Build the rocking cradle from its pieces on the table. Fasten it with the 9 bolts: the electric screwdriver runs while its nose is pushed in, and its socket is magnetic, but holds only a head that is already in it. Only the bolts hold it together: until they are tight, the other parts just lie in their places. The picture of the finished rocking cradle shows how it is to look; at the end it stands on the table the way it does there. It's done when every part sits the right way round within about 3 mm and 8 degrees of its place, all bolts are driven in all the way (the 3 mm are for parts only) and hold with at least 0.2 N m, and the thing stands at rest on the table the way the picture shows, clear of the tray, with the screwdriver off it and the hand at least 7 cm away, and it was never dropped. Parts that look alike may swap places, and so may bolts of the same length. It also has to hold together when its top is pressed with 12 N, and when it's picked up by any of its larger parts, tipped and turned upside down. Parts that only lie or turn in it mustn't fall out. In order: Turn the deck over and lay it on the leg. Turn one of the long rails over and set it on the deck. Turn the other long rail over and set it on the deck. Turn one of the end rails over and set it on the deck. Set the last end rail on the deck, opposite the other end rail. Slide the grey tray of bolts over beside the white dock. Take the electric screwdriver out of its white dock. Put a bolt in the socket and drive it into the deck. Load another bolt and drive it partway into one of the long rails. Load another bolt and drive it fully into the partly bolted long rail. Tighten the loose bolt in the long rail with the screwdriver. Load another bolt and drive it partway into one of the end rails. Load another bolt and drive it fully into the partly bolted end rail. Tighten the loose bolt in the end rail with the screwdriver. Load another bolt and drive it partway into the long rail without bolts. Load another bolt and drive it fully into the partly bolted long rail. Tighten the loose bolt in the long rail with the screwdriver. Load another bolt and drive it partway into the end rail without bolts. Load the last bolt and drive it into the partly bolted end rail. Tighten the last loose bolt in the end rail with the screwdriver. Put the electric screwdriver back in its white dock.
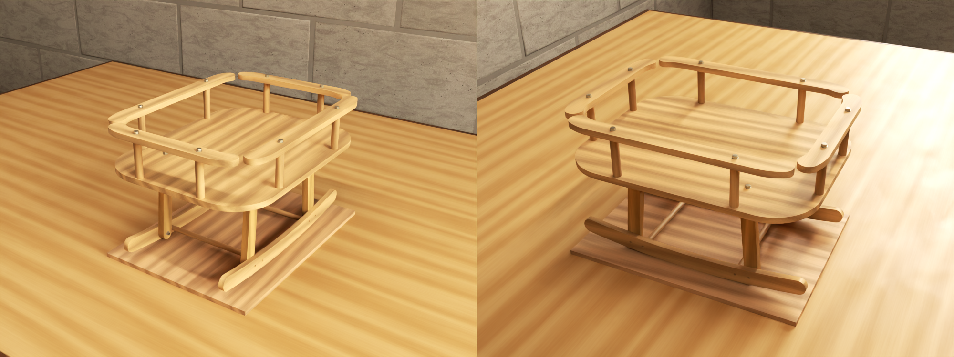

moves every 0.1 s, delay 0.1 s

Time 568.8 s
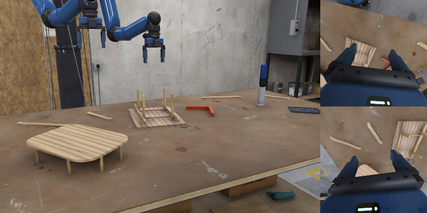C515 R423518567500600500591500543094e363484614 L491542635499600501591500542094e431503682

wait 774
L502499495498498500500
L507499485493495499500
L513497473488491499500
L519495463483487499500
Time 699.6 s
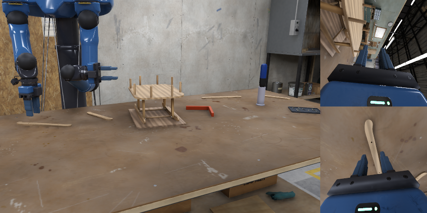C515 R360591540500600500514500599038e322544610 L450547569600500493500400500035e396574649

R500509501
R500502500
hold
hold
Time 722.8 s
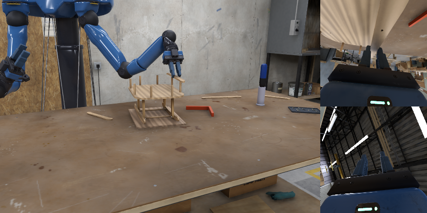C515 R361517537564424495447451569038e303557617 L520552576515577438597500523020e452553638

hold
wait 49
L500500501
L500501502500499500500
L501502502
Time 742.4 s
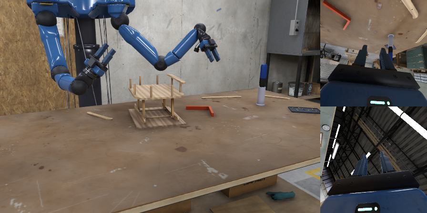C515 R444517567562424517427451548038e363557623 L582541657535577446584500555038e501549692

hold
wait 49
L502504501500497502500
L505511503501492506500
L508518505502487509500
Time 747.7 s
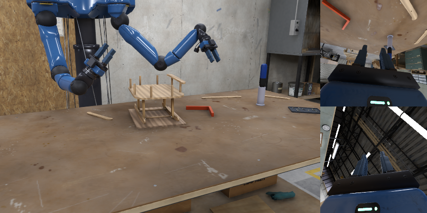C515 R444517567562424517427451548038e363557623 L582543657535578448581502558038e501549692

L509522506502482511500
L509526508503479512500
L509529510504478512500
L508530511504477511500
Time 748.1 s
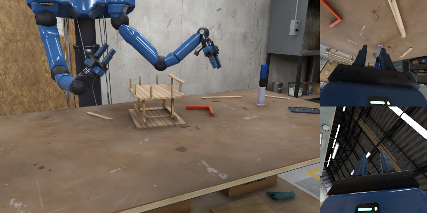C515 R444517567562424517427451548038e363557623 L587555661534587463557513581038e501548689

L506530511505477511500
L505530513506477510500
L505531514506477509500
L503535515507476508500
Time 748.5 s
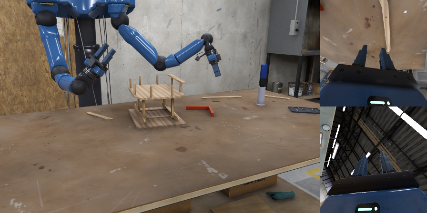C515 R444517567562424517427451548038e363557623 L589569666529594482522512597038e500548687

L501538514508476506500
L498539511507480504500
L497538508506485503500
L498532506504491502500
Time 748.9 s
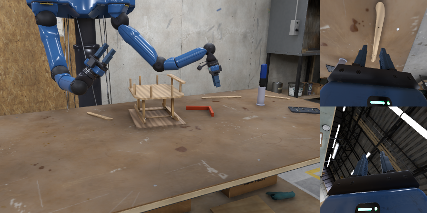C515 R444517567562424517427451548038e363557623 L588587672524597501491501600038e498550685

L500523503501496500500
L500512501
L499504501500500500500
hold
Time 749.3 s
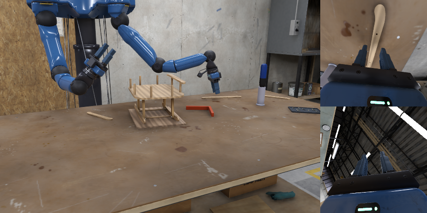C515 R444517567562424517427451548038e363557623 L588593672524597503487500599038e497551685

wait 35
L500500500
L501507500
L501514500
L500516500
